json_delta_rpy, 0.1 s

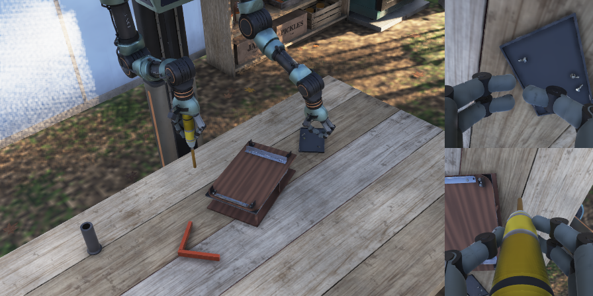R 362 -220 1026, -1 2 -100, -93 -37 0, 23, tips 0 -20 145, 12 21 146, -12 19 146. L 475 268 819, 7 18 -98, -96 -24 -11, 6, tips 0 12 130, 12 -11 131, -12 -11 131. Base. Camera 1495 -889 2012, -64 44 -63, 62 78 -8

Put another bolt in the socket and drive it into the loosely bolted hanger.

{"right": {"position": {"x": 0.0, "y": 0.4, "z": 0.1}, "grip": 0.07}}
